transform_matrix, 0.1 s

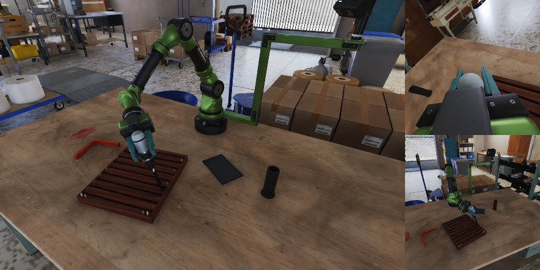R 524 60 196, 55 73 -41, 70 -67 -24, 41. Camera 871 459 586, -72 -42 -54, -51 86 1
matrix: 0.448 0.704 0.551 0.524 0.155 -0.669 0.727 0.060 0.880 -0.240 -0.409 0.196; gripper: 0.041

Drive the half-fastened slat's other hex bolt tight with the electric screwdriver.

matrix: 0.467 0.698 0.543 0.526 0.082 -0.646 0.759 0.047 0.881 -0.310 -0.358 0.199; gripper: 0.032
